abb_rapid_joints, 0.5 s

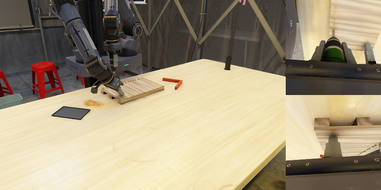R joints 17 50 1 99 23 42 49, 447 -156 43, -7 61 -79, -99 -12 0, 0. L joints -80 52 -36 106 21 48 126, 295 -106 161, 0 0 -100, 100 3 0, 38. Torso joints 517. Base. Camera 1322 -703 477, -72 57 -40, 62 78 0
T_ROB_R: MoveAbsJ [16.8,50.1,0.9,99.2,23.1,42.2,49.0], vmax, fine, tool0;
T_ROB_R: g_MoveTo 0.0;
T_ROB_L: MoveAbsJ [-80.2,51.8,-36.2,105.7,21.2,47.7,126.4], vmax, fine, tool0;
T_ROB_L: g_MoveTo 37.7;
Set_torso [517.1];
Set_base [0.0,0.0,0.0];

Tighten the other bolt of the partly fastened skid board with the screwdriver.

T_ROB_R: MoveAbsJ [16.6,50.4,0.7,99.0,22.9,42.0,49.2], vmax, fine, tool0;
T_ROB_R: g_MoveTo 0.1;
T_ROB_L: MoveAbsJ [-79.5,52.8,-35.5,105.9,21.8,46.3,125.8], vmax, fine, tool0;
T_ROB_L: g_MoveTo 27.7;
Set_base [0.0,-0.1,0.0];
